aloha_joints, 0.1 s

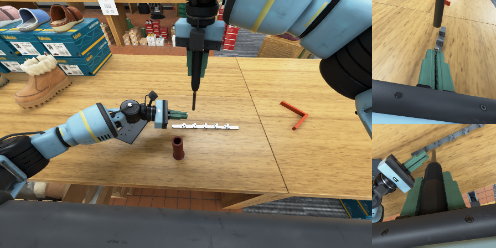R joints 134 6 -82 65 -81 104 71, 565 -10 1041, -1 1 -100, -17 -99 -1, 27. L joints 87 39 -75 91 -41 31 -87, 558 28 845, 16 -96 -24, -98 -14 -11, 2. Torso joints 358. Base. Camera 205 4 1251, 60 3 -80, 5 -100 0
[1.512, 0.687, -1.302, 1.586, -0.718, 0.546, -1.519, 0.02, 2.336, 0.108, -1.430, 1.141, -1.413, 1.815, 1.242, 0.25, 0.358, 0.000, 0.000, 0.000]

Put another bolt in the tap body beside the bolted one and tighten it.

[1.453, 0.623, -1.248, 1.545, -0.650, 0.537, -1.516, 0.00, 2.337, 0.107, -1.429, 1.141, -1.412, 1.816, 1.242, 0.00, 0.358, 0.000, 0.000, 0.000]
